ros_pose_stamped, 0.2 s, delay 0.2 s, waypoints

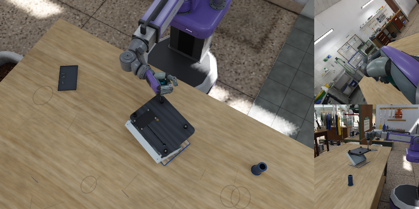R 569 275 355, -51 86 -3, 85 51 8, 0, tips 36 65 102, 18 32 74, 6 29 74, -8 26 68, -19 28 69. Base. Camera 1023 477 1300, -33 -22 -92, -53 85 -2
pose: {position: {x: 0.5694, y: 0.2748, z: 0.3554}, orientation: {x: -0.327, y: -0.638, z: -0.370, w: 0.591}}
gripper: {position: 0.0000}
thumb: {thumb_x: 0.0356, thumb_y: 0.0646, thumb_z: 0.1020}
index: {index_x: 0.0183, index_y: 0.0320, index_z: 0.0744}
middle: {middle_x: 0.0059, middle_y: 0.0289, middle_z: 0.0742}
ring: {ring_x: -0.0082, ring_y: 0.0264, ring_z: 0.0685}
little: {little_x: -0.0192, little_y: 0.0275, little_z: 0.0687}
base: {forward: 0.0000, left: 0.0000, turn_left: 0.000}

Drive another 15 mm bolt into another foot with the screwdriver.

pose: {position: {x: 0.5694, y: 0.2753, z: 0.3540}, orientation: {x: -0.336, y: -0.637, z: -0.367, w: 0.589}}
thumb: {thumb_x: 0.0347, thumb_y: 0.0655, thumb_z: 0.1015}
index: {index_x: 0.0186, index_y: 0.0314, index_z: 0.0733}
middle: {middle_x: 0.0060, middle_y: 0.0288, middle_z: 0.0738}
ring: {ring_x: -0.0087, ring_y: 0.0260, ring_z: 0.0652}
little: {little_x: -0.0170, little_y: 0.0275, little_z: 0.0526}
base: {forward: 0.0001, left: 0.0000, turn_left: 0.000}
